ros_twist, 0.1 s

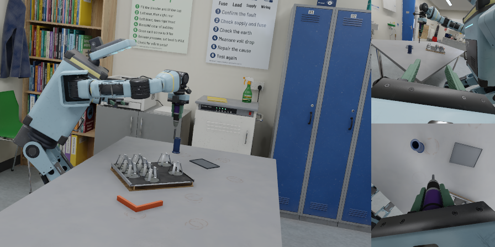R 593 -194 248, 0 0 -100, 81 -58 0, 33. L 285 403 191, 24 -97 1, -97 -24 0, 62. Base. Camera 223 -2366 649, 19 96 -20, 98 -17 11

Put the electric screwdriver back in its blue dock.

right_twist: {linear: {x: 0.000, y: 0.000, z: 0.000}, angular: {x: 0.00, y: 0.00, z: 0.00}}
right_gripper: {position: 0.000}
left_twist: {linear: {x: 0.000, y: 0.000, z: 0.000}, angular: {x: 0.00, y: 0.00, z: 0.00}}
left_gripper: {position: 0.062}
cmd_vel: {linear: {x: -0.003, y: 0.003}, angular: {z: 0.02}}
